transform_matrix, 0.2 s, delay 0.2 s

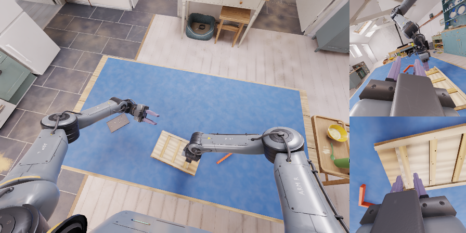R 301 -61 77, 0 0 -100, 19 98 0, 31. L 434 168 256, -27 -95 18, -85 15 -50, 36. Base. Camera 215 12 934, 35 8 -93, 21 -98 0
right matrix: -0.982 0.187 0.003 0.301 0.187 0.982 0.003 -0.061 -0.003 0.003 -1.000 0.077; gripper: 0.031
left matrix: -0.444 -0.854 -0.270 0.434 0.286 0.150 -0.946 0.168 0.849 -0.498 0.178 0.256; gripper: 0.036
base: 0.000 0.000 0.000

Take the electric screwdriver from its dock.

right matrix: -0.982 0.187 0.001 0.301 0.187 0.982 0.001 -0.061 -0.001 0.001 -1.000 0.081
left matrix: -0.444 -0.855 -0.269 0.433 0.286 0.150 -0.947 0.168 0.850 -0.497 0.178 0.256
